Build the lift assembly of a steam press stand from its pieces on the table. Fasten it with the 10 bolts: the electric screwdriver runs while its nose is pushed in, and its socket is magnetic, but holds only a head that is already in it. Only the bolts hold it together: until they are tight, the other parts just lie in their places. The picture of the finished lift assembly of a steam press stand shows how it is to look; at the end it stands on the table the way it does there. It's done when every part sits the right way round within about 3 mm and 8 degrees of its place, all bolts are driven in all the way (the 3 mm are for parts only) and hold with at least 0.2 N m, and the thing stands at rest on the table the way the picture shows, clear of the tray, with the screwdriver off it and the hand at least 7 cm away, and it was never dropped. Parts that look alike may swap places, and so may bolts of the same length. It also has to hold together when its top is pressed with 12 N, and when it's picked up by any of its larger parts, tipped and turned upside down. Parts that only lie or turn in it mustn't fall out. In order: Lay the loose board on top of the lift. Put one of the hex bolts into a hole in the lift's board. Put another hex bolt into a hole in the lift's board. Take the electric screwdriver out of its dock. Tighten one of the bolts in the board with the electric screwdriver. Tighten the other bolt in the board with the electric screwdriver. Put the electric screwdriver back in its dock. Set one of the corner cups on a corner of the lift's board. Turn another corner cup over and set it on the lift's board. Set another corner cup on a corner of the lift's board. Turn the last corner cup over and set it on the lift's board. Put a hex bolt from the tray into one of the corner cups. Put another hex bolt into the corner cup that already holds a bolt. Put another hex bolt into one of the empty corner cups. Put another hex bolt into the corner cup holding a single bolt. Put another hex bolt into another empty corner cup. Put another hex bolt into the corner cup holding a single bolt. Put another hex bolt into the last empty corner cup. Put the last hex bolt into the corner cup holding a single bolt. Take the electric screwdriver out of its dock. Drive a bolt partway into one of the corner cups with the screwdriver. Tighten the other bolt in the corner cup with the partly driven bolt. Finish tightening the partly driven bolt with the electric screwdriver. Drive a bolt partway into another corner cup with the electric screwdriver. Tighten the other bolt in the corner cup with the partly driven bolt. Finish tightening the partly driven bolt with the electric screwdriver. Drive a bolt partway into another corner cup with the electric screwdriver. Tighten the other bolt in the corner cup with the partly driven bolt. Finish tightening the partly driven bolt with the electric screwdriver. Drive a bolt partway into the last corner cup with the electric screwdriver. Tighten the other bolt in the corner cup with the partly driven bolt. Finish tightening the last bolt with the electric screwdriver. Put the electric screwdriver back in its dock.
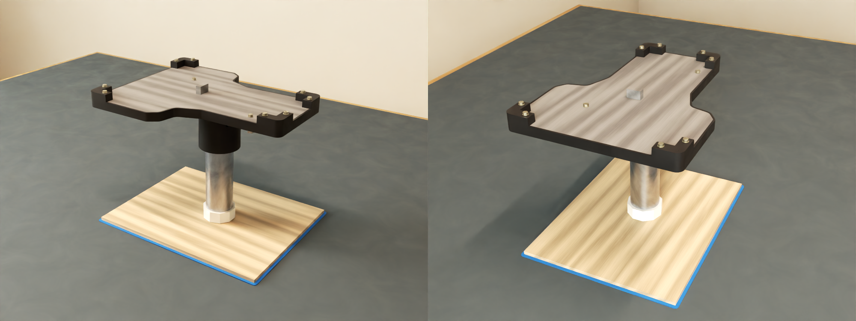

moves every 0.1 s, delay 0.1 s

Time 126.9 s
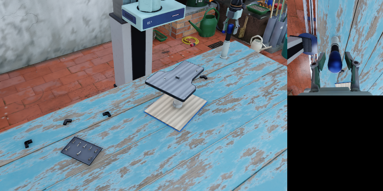C540 R630672611499600500569500427058e606616619

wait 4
R500500500501500500460
R500500500501500500460
R500500500500500500460
R500500500500500500460
R500501500500500500490
R500501500500500500490
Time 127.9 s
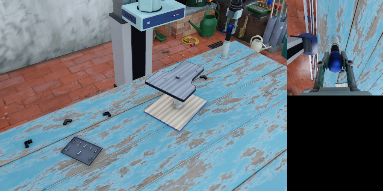C540 R630672611499600500569501427034e606616619

R500501500500500500490
R500500500
R500498500
R500491500
R500482499
R499468499
R498456499
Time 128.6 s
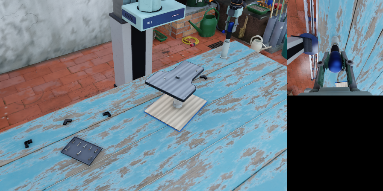C540 R630668611499600501569501427034e606614618

R499445500
R500443501
R500450502
R500461502
R500476501
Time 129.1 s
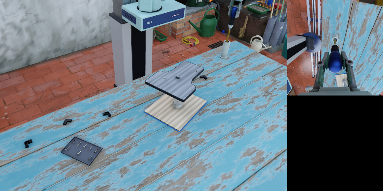C540 R629645611500600501569501427034e607596618

R500488500
R500496500
hold
hold
R500499500
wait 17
R499498499
R496497496
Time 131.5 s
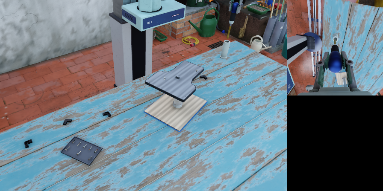C540 R629640611499600501569501427034e607590618

R491496491
R485495483499501499500
R478492473499501498500
R472489463498501497500
R466487456498501497500
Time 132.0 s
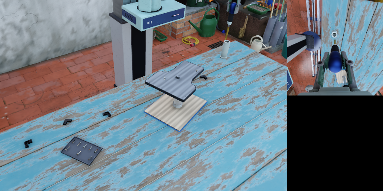C540 R623638604501600500568499427034e602589614

R462487453498501498500
R460487451498502498500
R460487451497502498500
R460487452497502499500
R459486454497502499500
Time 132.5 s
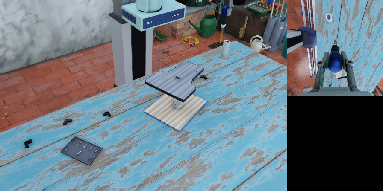C540 R606633582506600497566494425034e585585599

R460488453497503500500
R461488452497503500500
R460489451
R458489450498502500500
R458491450498502501500
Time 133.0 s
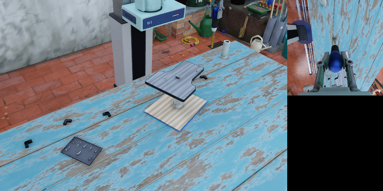C540 R587627560507600494563491423034e570581583

R460492450
R462492450499501502500
R462492451500501502500
R460494452501501502500
R459495453501500502500
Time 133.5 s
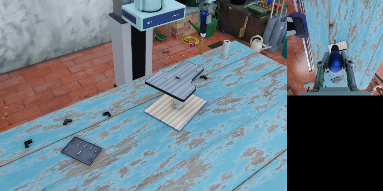C540 R569624538505600493562492422034e557577564

R458496453501500503500
R459495453501499503500
R460496452502499502500
R459496452502498501500
R457495452502498501500
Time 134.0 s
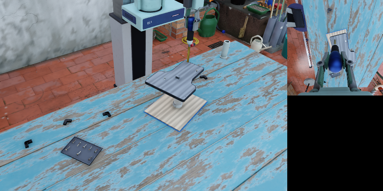C540 R550622516502600496563496422034e543575543

R456495453502497502500
R457496453502497502500
R461497455502497501500
R467498461502497500500
R475499468501497500500
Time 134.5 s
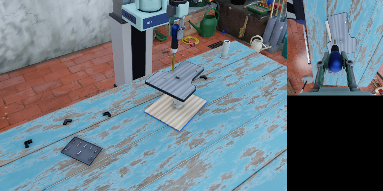C540 R530621495501600500566499425034e528573520

R484500478
R491500487500499501500
R495500495
hold
R499500500
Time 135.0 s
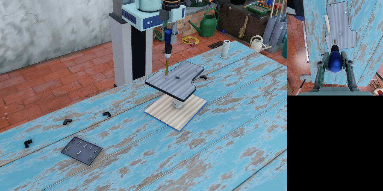C540 R524621487501600501568500427034e522572510

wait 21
R499499499
R498500497
R498501496
R497501496
R498502497
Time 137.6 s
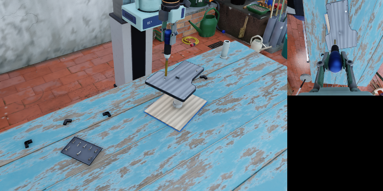C540 R523622486501600501568500427034e521573509

R498502498
R499503499
hold
R500502500
R500501500
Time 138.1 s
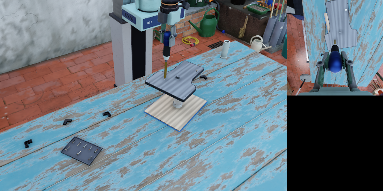C540 R523623485501600501568500427034e521574508

R499501500
R499501500
hold
R500502500
hold
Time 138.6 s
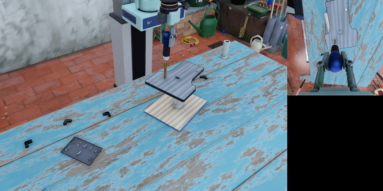C540 R522623485501600501568500427034e520574508

R500503501
R500503501
R500503500
R500503500
R500504499
hold
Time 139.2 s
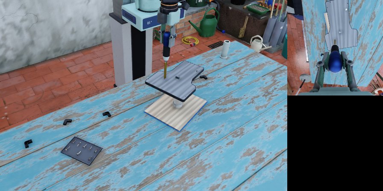C540 R522624485501600501568500427034e520575508

hold
hold
R501504501
hold
hold
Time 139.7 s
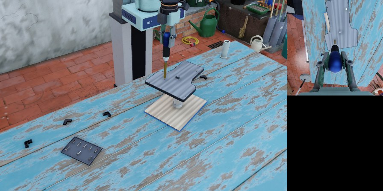C540 R522624485500600501568500427034e520575508

hold
hold
hold
hold
R500502500
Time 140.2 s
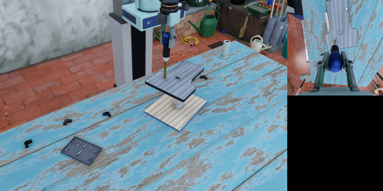C540 R522624485500600501568500427034e521575508

hold
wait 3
R500503501
hold
hold
R500503500
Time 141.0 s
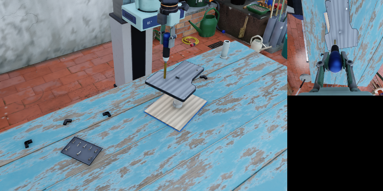C540 R522625485500600501568500427034e520575508

hold
R500504500
hold
hold
hold
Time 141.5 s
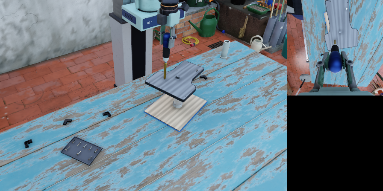C540 R522625485500600501568500427034e520576508

hold
R501504500
hold
hold
hold
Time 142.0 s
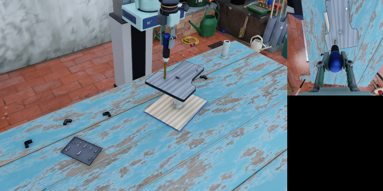C540 R522625485500600501568500427034e520576508

R500504500
hold
hold
R500503500
hold
